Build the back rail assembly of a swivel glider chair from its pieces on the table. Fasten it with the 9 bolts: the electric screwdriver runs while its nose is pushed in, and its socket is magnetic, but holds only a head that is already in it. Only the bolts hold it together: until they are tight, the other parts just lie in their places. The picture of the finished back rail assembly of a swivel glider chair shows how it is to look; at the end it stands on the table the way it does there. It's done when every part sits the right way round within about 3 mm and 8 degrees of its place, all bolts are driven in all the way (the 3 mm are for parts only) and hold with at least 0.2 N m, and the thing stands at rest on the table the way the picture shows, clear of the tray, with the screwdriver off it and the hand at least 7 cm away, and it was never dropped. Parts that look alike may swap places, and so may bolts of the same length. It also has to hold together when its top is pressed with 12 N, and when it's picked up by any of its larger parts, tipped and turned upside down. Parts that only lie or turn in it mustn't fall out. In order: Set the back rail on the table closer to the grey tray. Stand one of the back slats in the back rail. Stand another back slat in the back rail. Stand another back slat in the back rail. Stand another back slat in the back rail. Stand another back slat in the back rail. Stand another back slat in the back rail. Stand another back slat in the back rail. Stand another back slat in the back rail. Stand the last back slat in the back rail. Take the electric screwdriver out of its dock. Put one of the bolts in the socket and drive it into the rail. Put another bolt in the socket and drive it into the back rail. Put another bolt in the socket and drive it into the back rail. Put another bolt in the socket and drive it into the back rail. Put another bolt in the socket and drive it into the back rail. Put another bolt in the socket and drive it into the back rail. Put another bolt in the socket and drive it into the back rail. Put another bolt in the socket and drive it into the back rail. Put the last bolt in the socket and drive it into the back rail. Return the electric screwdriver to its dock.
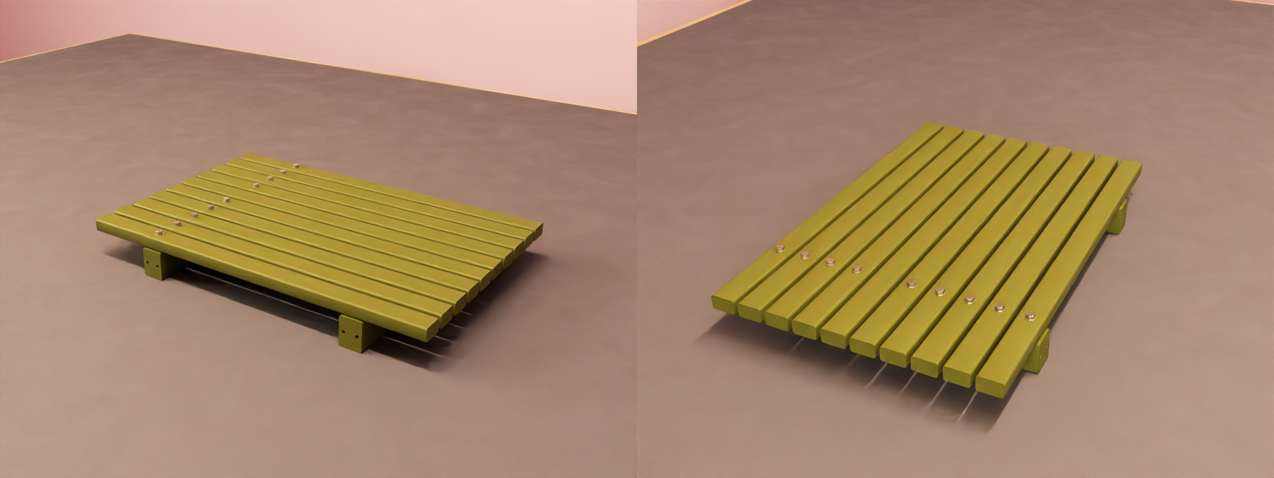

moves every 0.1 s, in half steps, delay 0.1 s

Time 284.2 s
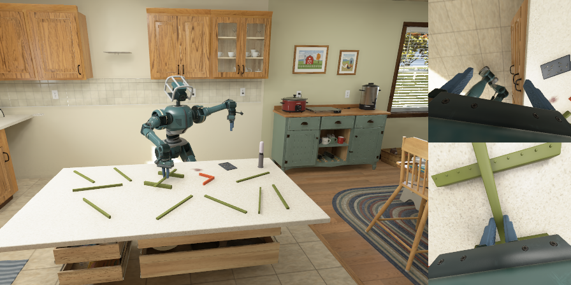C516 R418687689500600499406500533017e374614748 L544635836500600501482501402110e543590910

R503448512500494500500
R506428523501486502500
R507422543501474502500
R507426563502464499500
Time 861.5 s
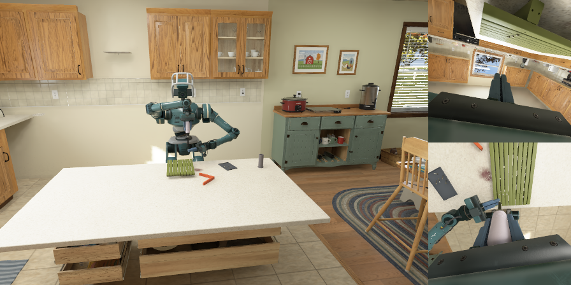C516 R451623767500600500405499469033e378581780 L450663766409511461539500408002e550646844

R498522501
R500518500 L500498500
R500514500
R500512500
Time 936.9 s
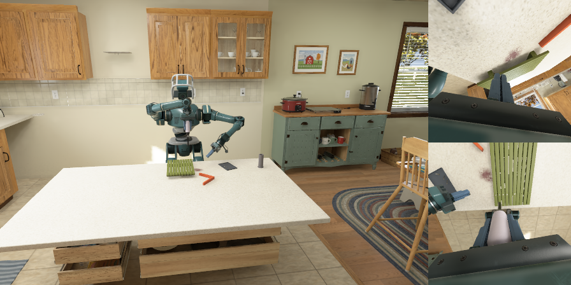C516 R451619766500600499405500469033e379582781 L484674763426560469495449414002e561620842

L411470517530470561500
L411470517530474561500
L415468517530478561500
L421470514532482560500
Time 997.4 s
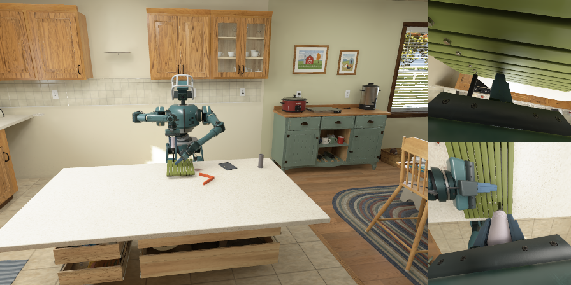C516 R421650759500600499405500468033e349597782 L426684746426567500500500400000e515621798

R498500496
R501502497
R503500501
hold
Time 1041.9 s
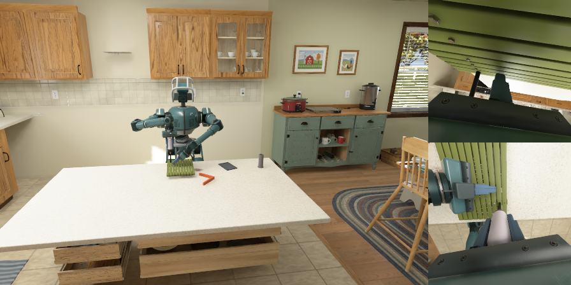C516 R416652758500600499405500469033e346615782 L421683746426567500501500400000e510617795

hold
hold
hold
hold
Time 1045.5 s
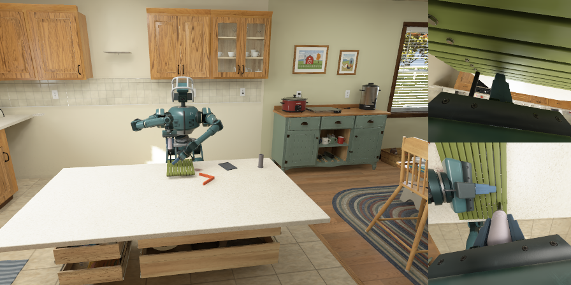C516 R416652758500600499405500469033e346613783 L421683745426567500500500400000e510617795

R501478502 Le500508500
R500480500e502484499 L501500502
R499490498 L501488502
L504472500499502498514
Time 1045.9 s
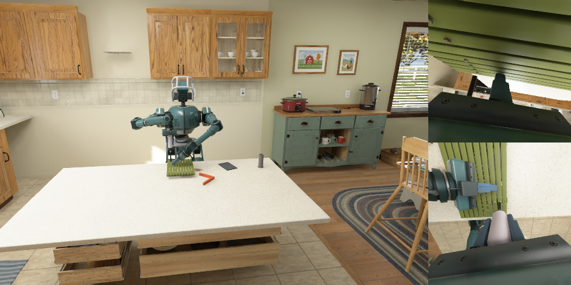C516 R416648758500600500405500469033e346609783 L421683745426567500501500400000e510616795

R501502502 L527462501492508493511
R503498501 L557460496483516488500
R512488503e508484498 L587476498475526483500
R522478505e518466496 L604496501470534478500
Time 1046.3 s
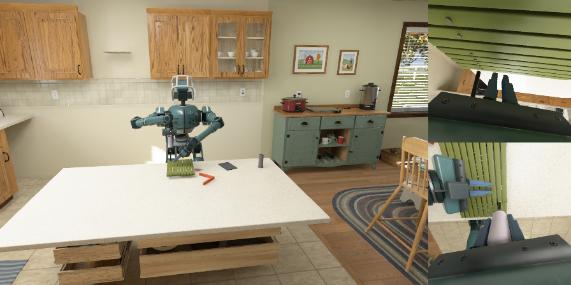C516 R417648759500600500405500469033e347609782 L432676745431573500489489401011e516609797

R544460510 L610508500470538474500
R565442517e558446487 L608506497470540474500e537474518
R575434521e568436491 L608510497473540475500
R580428521 L612508495475540474500
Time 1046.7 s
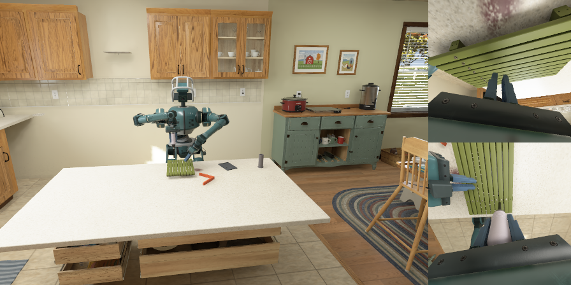C516 R427639761500600500405500469033e357598780 L452677745444583500463475411011e526605802

R582428520e579432505 L613506497477542473500
R583430517 L610502496477544473500e529482520
R572438513 L611502498481544473500
R560450510 L610498496484546474500
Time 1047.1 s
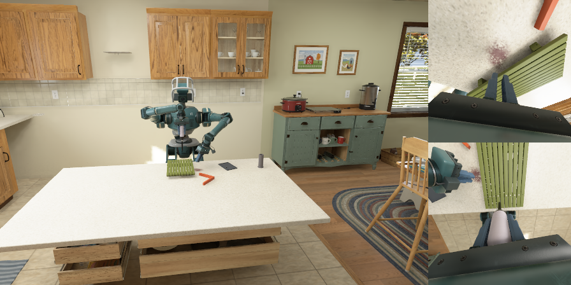C516 R444624765500600500405500469033e374586781 L476678744460592500433471432011e533602806

R541466508e543474511 L611504498486546474500
R526478508 L611504498486546474500
L614504499488548475500e518492516
R503496501 L612504499493548475500e520502515
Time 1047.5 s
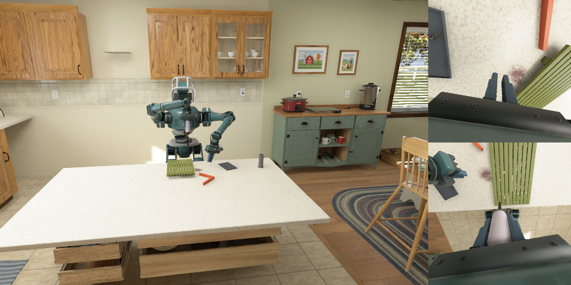C516 R452618767500600500405500469033e380582783 L499679744478598500410480462011e538601810

L612506499495548474500
L606510500495544476500
L581520500496534482500
L553528500499524487500e508524503
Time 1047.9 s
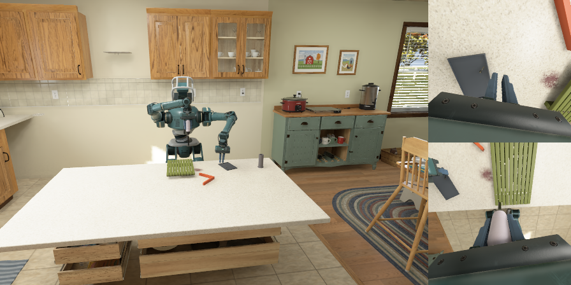C516 R452618767500600500405500469033e380582783 L522680743496600501400496495011e542603813

L526530499500514491500
L509524500e502524499
Re500494504 L500514500
hold
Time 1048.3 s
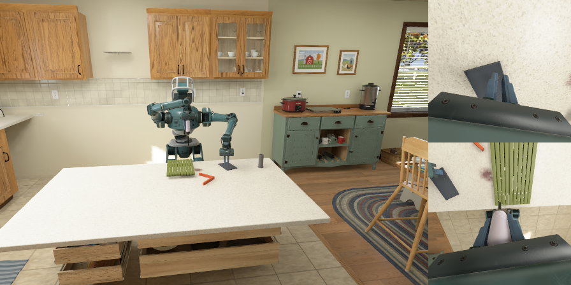C516 R452618767500600500405500469033e380582783 L527686744501600501400501504011e542608813

hold
hold
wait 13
L501500502500500500489
L501504513
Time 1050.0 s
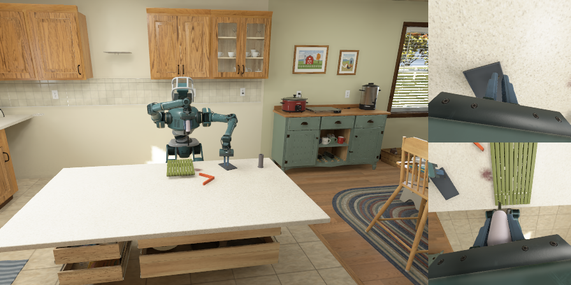C516 R452618767500600500405500469033e380581784 L527686743501600501400501503011e542608813

L501510526498502501500
L503514531498504501500
L503516530500506500500
L502516519
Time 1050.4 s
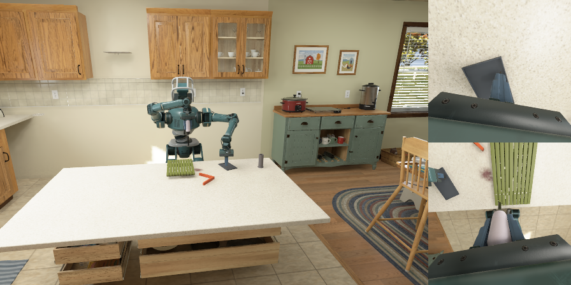C516 R452618767500600500405500469033e380581784 L528688748500600500400500505000e546608817

L502514508
L501512502
L501512502
L501508506
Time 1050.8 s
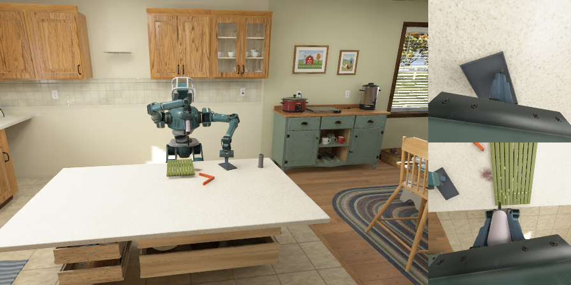C516 R452618767500600500405500469033e380581784 L528691750500600500400500506000e547609817

L502504510
L504502514
L507502516
L507502516
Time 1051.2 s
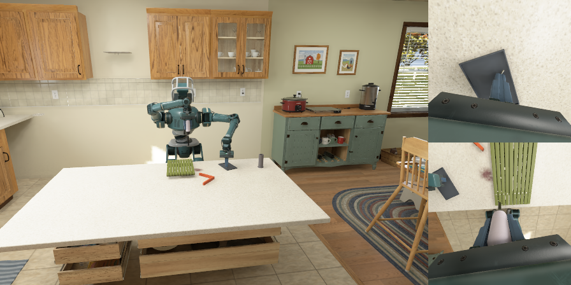C516 R452618767500600500405500469033e380581784 L529692752500600500400500506000e548609819

L504500514
L502494510
L502484504501500502514
L499476487501500502511
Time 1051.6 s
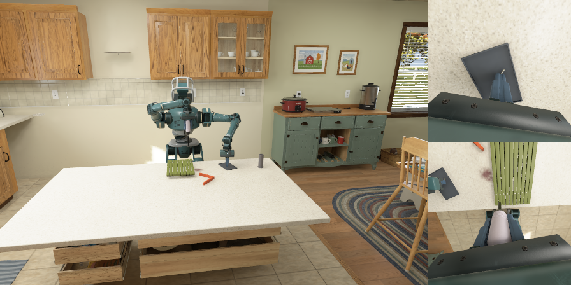C516 R452618767500600500405500469033e380582784 L530691755500600500400500506000e550608821

L497474470500500500500
L497480469
L495486476
L497492488
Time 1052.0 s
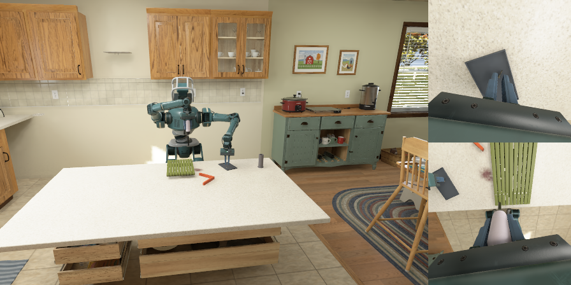C516 R452618767500600500405500469033e380581784 L529686750500600500400500506011e547607818

L500496496
hold
hold
hold
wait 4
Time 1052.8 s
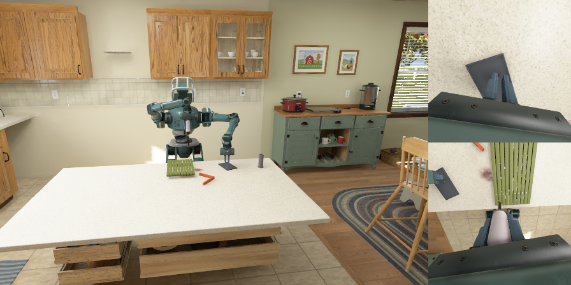C516 R452618767500600500405500469033e380581784 L529686749500600500400500506011e547607817

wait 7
L499508503
L496522506
L494530507
L496528506
L497520503
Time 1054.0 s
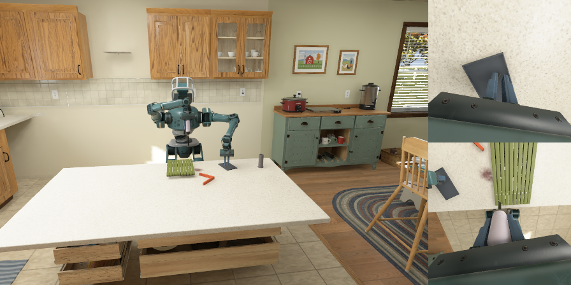C516 R452618767500600500405500469033e380581784 L528691750500600500400500507011e547609817

hold
hold
hold
hold
hold
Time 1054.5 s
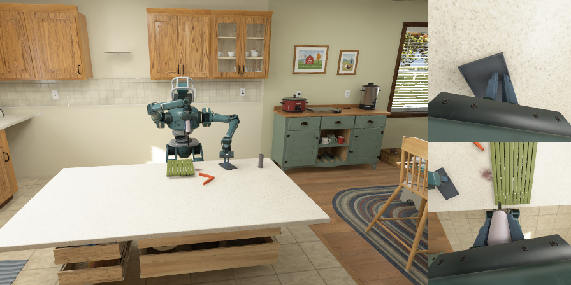C516 R452618767500600500405500469033e380581784 L528692750500600500400500506011e547610817

L500500500
L500502500
L500506500
L498506501
L498506501
L498506501
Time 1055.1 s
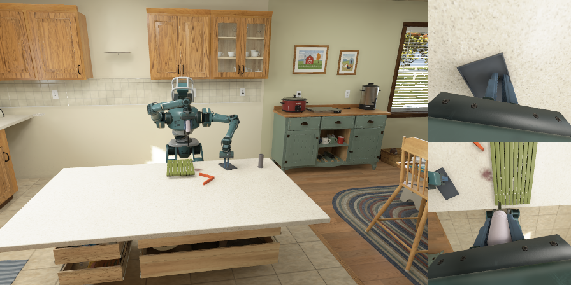C516 R452618767500600500405500469033e380581784 L528693750500600500400500506011e546610817

L500500500
hold
hold
hold
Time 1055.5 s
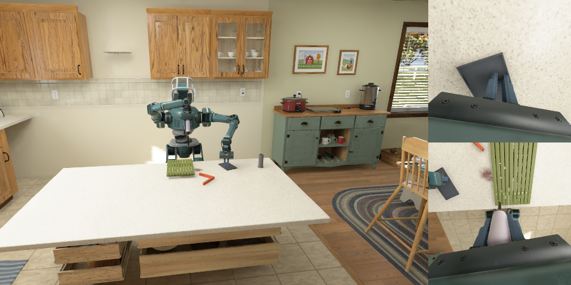C516 R452618767500600500405500469033e380581784 L528693750500600500400500506011e546610817

hold
hold
hold
hold
L500500500500500500489
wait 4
